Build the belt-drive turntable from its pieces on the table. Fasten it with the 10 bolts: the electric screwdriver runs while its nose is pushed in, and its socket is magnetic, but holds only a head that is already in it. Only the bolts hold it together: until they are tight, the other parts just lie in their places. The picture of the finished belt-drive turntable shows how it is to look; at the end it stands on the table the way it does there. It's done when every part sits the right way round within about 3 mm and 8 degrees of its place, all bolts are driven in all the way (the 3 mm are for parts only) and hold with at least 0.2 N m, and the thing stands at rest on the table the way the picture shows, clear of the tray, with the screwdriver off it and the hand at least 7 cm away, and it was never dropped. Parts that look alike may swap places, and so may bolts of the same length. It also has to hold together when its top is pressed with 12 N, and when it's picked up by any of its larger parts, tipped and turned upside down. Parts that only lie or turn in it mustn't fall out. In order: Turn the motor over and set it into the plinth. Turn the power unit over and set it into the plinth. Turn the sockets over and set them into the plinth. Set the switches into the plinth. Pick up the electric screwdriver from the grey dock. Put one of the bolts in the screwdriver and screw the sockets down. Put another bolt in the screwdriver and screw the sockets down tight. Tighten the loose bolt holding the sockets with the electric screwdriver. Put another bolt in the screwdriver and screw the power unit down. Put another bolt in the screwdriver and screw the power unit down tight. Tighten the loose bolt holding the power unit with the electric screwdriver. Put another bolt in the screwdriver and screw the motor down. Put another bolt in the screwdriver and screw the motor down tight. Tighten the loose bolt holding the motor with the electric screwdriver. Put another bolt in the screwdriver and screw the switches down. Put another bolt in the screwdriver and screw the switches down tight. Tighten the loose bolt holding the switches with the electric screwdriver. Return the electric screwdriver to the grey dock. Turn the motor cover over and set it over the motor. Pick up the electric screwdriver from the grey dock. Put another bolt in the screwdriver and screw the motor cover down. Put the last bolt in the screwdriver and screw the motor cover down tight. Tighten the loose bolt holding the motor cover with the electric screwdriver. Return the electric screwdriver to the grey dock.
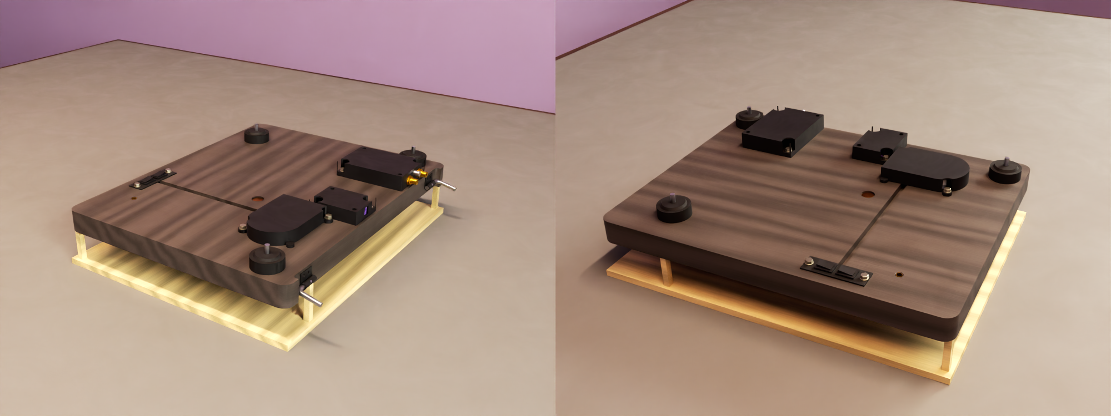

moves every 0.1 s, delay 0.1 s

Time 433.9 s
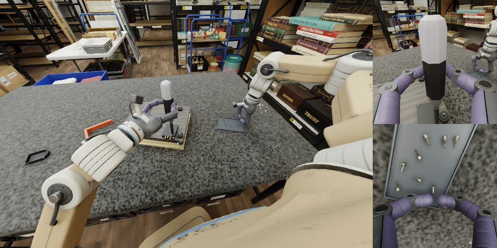C546 R571622371497599514490486599005t500489630i500511630e601535321 L483565334543512589590496457025t500521645i500479646e426599240 E471546

R500498499494468501500e488494508
R500499500492459501500
R500499500493458501500
R500499499495472501500
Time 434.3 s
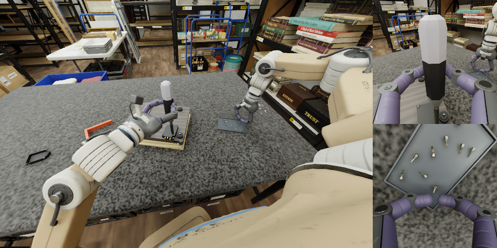C546 R572622371493600504452493587005t500489630i500511630e597533324 L482565334543512589590496457025t500521645i500479646e426600240 E471546

R500497498498490500500
hold
R500498498500500500500
hold
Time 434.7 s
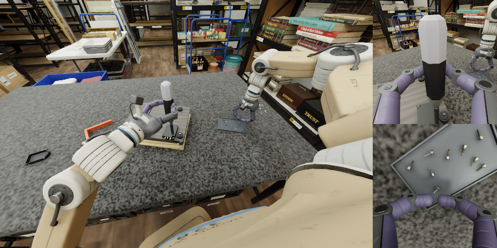C546 R572622370492600497431496573005t500489630i500511630e593533326 L483565334543512589590496457025t500521645i500479646e426600240 E471546

hold
hold
hold
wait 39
R499498498502510499500
